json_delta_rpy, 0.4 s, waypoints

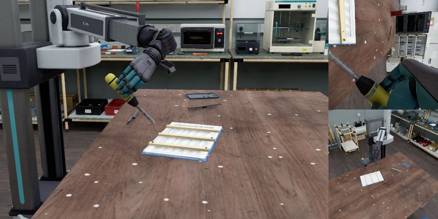R 397 -555 919, -72 -9 -69, 15 -99 -3, 28, tips 15 22 122, 21 66 123, 5 66 123, -13 65 120, -28 61 108. Base. Camera 617 -1675 1165, -8 96 -26, 100 8 0

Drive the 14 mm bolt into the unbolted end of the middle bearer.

{"arm": {"position": {"x": 4.2, "y": 1.2, "z": -5.0}, "rotation": {"roll": -0.2, "pitch": 0.4, "yaw": 0.0}, "grip": 0.14, "thumb": {"thumb_x": -0.9, "thumb_y": 25.0, "thumb_z": -8.0}, "index": {"index_x": -0.5, "index_y": -15.3, "index_z": -4.1}, "middle": {"middle_x": 0.1, "middle_y": -8.1, "middle_z": -3.3}, "ring": {"ring_x": 0.3, "ring_y": -3.5, "ring_z": -0.9}, "little": {"little_x": 0.4, "little_y": 0.5, "little_z": 0.1}}, "base": {"forward": 0.2, "left": -0.2, "turn_left": 0.0}}
